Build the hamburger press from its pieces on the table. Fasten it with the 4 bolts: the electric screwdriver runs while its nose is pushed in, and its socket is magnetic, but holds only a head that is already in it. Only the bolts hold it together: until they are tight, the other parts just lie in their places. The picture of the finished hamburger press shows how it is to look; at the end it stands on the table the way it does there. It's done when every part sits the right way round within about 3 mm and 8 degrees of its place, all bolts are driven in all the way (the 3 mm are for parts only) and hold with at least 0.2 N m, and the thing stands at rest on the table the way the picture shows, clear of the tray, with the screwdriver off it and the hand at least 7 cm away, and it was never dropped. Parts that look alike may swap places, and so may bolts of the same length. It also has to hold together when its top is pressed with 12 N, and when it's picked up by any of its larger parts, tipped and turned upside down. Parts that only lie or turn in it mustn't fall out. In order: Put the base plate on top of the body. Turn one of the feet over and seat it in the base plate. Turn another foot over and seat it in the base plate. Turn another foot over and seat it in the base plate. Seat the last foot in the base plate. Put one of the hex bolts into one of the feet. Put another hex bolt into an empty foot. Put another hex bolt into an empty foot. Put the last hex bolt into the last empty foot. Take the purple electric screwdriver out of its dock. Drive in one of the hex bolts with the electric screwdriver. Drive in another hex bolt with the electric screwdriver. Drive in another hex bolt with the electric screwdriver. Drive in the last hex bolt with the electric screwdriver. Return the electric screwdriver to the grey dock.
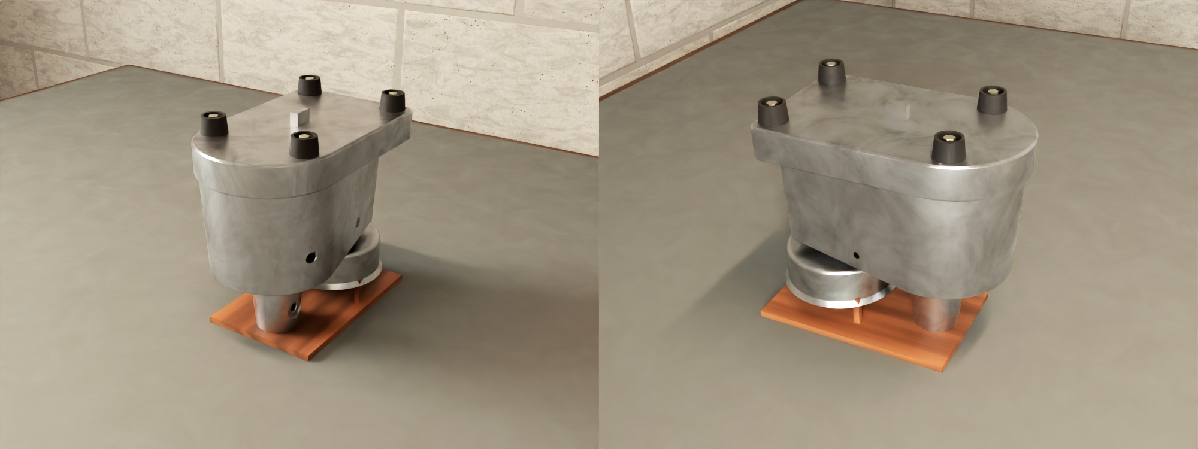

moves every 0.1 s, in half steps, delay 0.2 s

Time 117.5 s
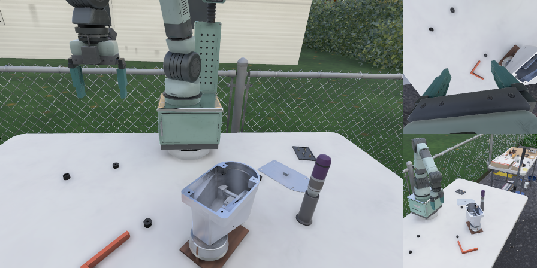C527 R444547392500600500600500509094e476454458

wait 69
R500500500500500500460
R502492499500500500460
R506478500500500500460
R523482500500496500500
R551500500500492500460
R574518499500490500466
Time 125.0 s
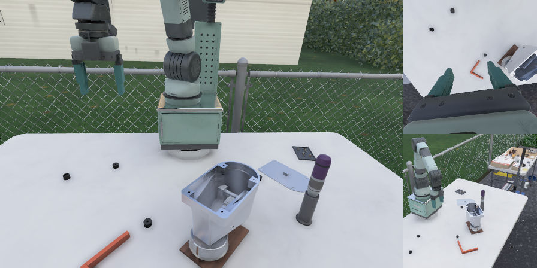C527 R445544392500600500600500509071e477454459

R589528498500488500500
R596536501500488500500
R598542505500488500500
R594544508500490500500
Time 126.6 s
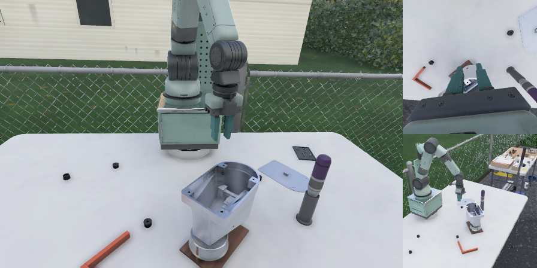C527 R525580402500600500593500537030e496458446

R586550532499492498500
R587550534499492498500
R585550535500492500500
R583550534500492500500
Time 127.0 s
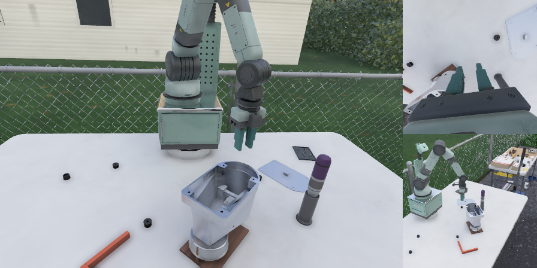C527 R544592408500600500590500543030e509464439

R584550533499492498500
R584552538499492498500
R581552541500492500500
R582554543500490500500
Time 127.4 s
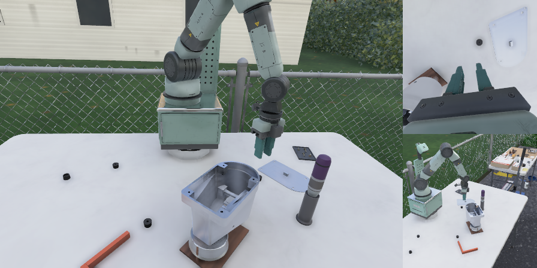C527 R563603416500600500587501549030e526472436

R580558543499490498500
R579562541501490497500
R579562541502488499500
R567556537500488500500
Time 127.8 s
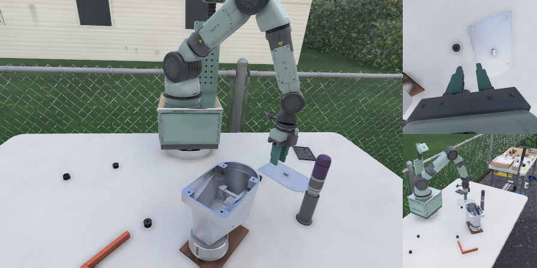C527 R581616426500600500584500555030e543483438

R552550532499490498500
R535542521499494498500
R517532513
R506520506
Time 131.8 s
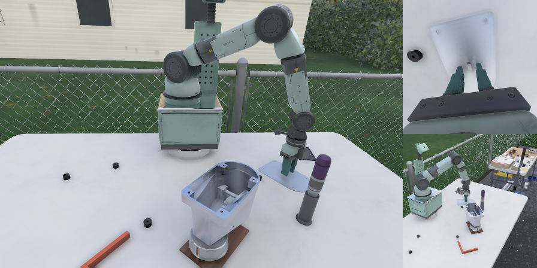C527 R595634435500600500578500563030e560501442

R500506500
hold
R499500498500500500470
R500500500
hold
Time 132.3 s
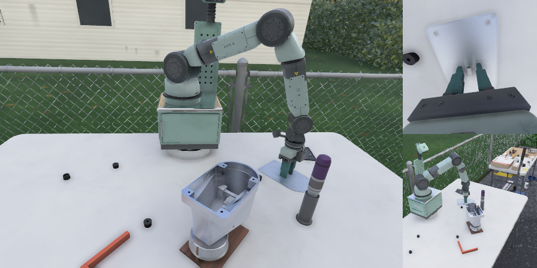C527 R595636436500600500577500564030e561504442

hold
hold
hold
hold
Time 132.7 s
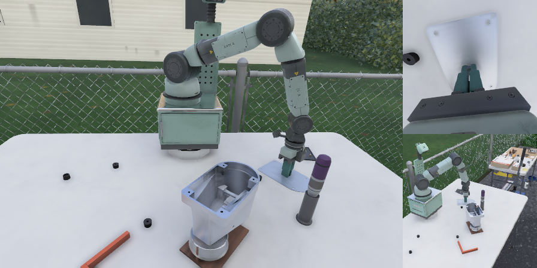C527 R595636436500600500577500564007e561504442

hold
hold
hold
hold
R500500500500500500500
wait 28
R500498500
R499482498
R499458498
R497428499500496500500
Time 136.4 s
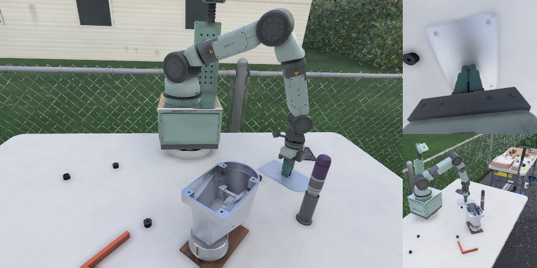C527 R595636436500600500577500564007e561503442

R491408499500492500500e452430498
R482400492500486500500
R474400486500478500500
R467406480500472500500
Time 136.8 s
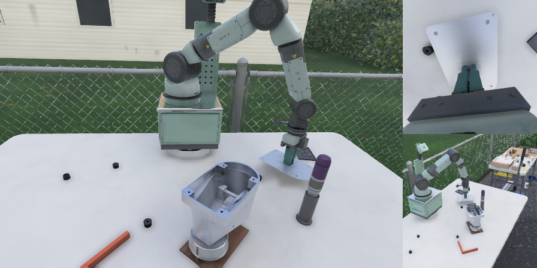C527 R593620435500600500574500567007e555493443

R460416472500468500500
R454426468501466502500
R450432463501464502500
R444436457500464500500
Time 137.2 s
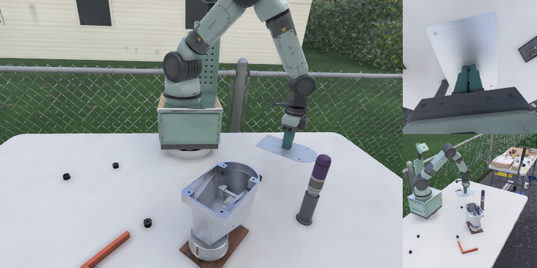C527 R585600430500600500558500582007e539478441

R440444454500466500500
R438452446500466500500
R436460442500464500500
R439466439500464500500
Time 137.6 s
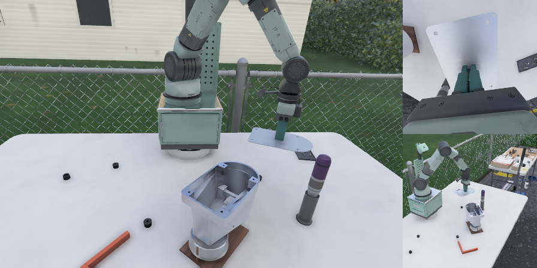C527 R573587420500600500533500594007e522469438

R444470435500466500500
R447474432500466500500
R446480428498466501500
R447486426498466501500
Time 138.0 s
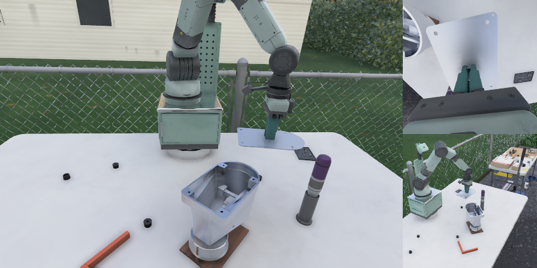C527 R559580406500600500506500600007e509466435

R453490423500464500500
R456494425500464500500
R459498428500466500500
R461500427500466500500
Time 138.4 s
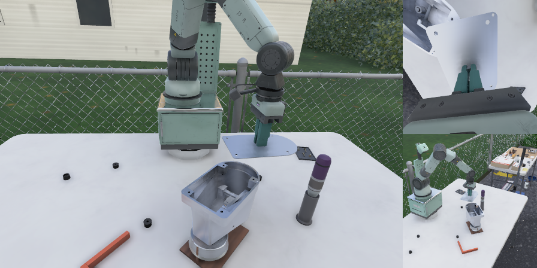C527 R548578390500600500479500598007e499467429

R466502429500466500500
R470502430498464501500
R475504437498466501500
R477508442500466500500
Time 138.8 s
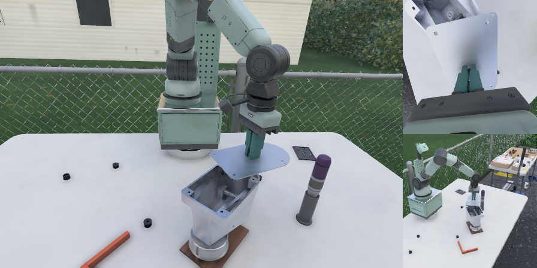C527 R540578374500600501453499588007e492473421

R478512446500464500500
R481514454499466498500
R479518461499470498500
R481518477500480500500
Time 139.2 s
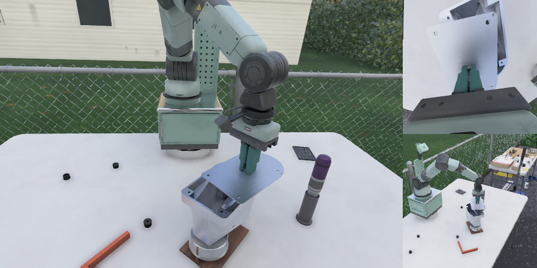C527 R535580361500600500431499572007e487480413

R485516493498490501500e486512490
R492508501498496501500
R497502503
hold
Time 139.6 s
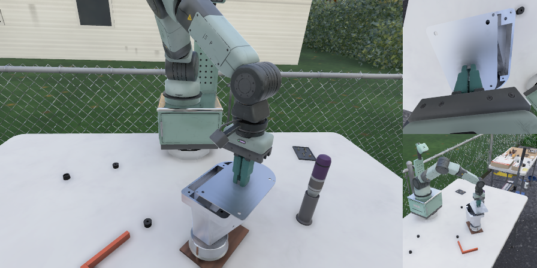C527 R531585357500600500422500562007e484485409

R500498500
hold
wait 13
R491498505
R480500514
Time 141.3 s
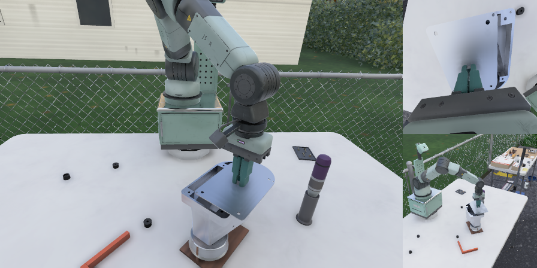C527 R531585357500600500422500562007e483485409

R475504520
R476504522
R477506519
R482506515
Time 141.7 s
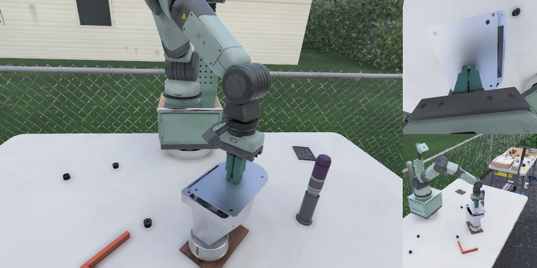C527 R527586360500600500422500562007e481483411

R488504509
R494504502
R498504501
R501502502
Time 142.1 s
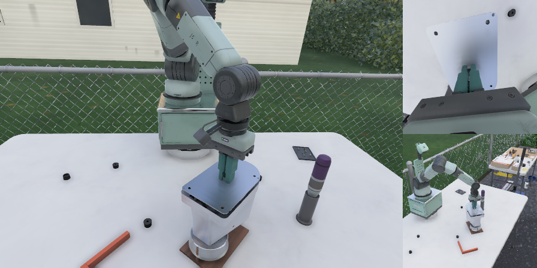C527 R524587363500600500422500562007e479482413

R502502499
R500502500
R500502500
R499500498
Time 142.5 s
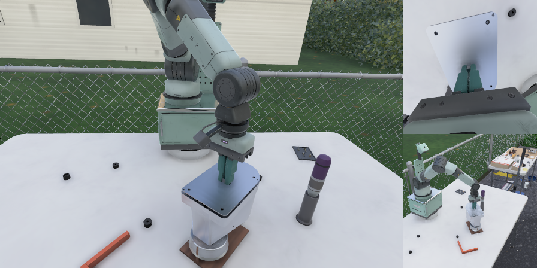C527 R524588363500600500422500562007e479482412

R501500497
R500500500
hold
R499500503
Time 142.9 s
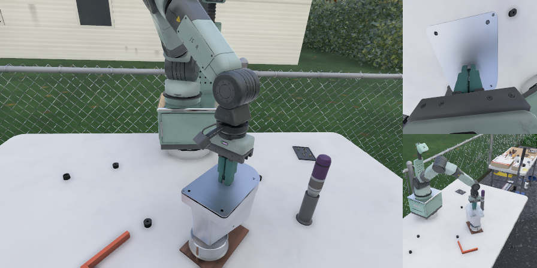C527 R524589363500600500422500562007e479483412

R500500500
hold
R500500500
R500500500
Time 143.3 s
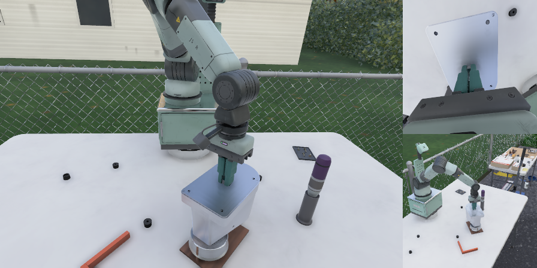C527 R524589363500600500422500562007e479483412

R500502500500500500500
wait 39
R500502500500500500522
hold
hold
hold
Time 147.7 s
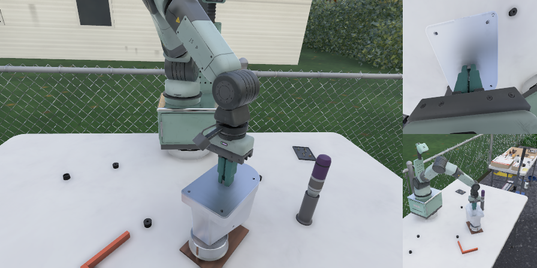C527 R524589363500600500422500562013e479483412

hold
hold
R500490500500500500512
R498472501
R492456503504504494500
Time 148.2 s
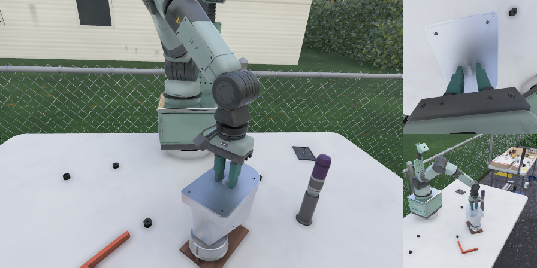C527 R524590363500600500422500562029e479483412

R476452504513510489500
R460460506519514482500
R450474508522518479500
R440490509522518479500
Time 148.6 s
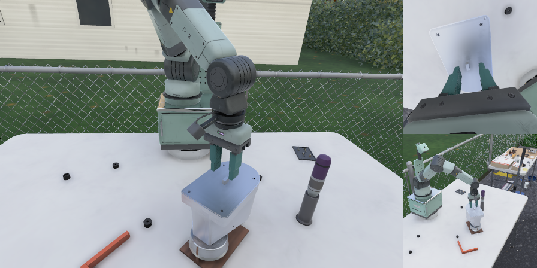C527 R521581364504600504424500565041e474480415

R431504508522518477500
R422516509521518475500
R417528511521518475500
R417538511519518476500
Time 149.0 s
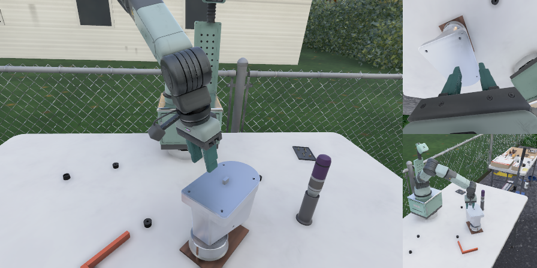C527 R508578365522596519434501575041e459484417

R419548510517518477500
R421560510517518477500
R431568508516516475500
R444574505513516476500
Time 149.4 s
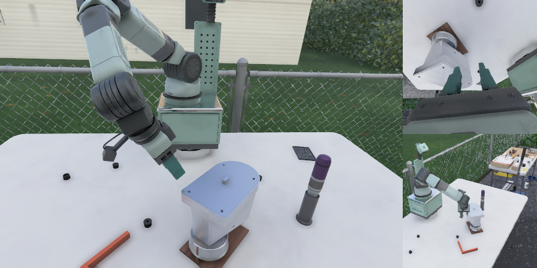C527 R490586368542586527445500584041e441495418

R453582504513516476500
R461590504511514479500
R472588504508512482500
R481586505506510487500
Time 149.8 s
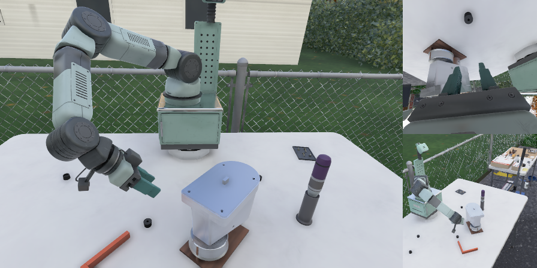C527 R476603369561573530456500590041e427515418

R487580505504506492500
R492564501
R496546501
R498528501
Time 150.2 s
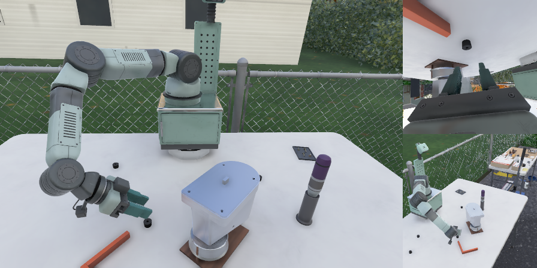C527 R472622370571564529463500593041e422534417

R500512500
hold
hold
hold
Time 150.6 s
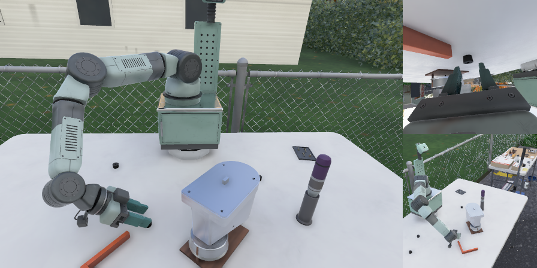C527 R471629370571564529463500593041e423540416

hold
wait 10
R500508500
R500522500
R500526500
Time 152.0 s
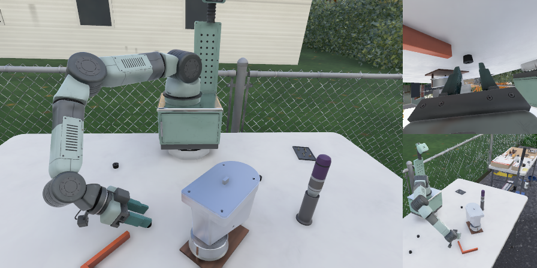C527 R471629370571564529463500593041e423540416

R500520500
R500512500
hold
hold
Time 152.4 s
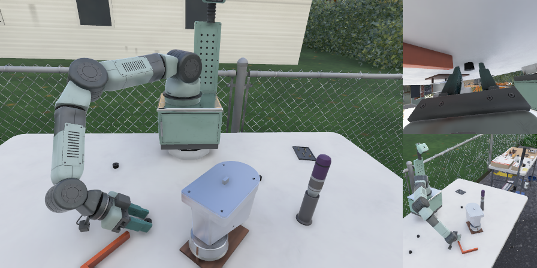C527 R471634370571564529463500593041e423543416

R500500500500502500460
R500500500500502500460
R500500500500500500460
R500500500500500500465
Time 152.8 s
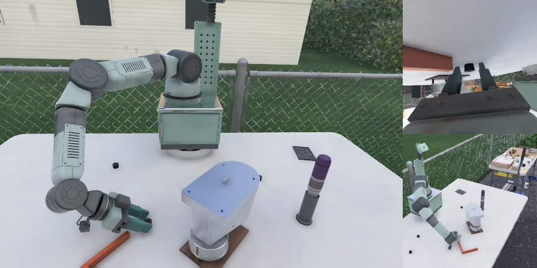C527 R471634370571564528463500593041e423544416

hold
hold
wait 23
R500496500499500503500
R499486503497500510500
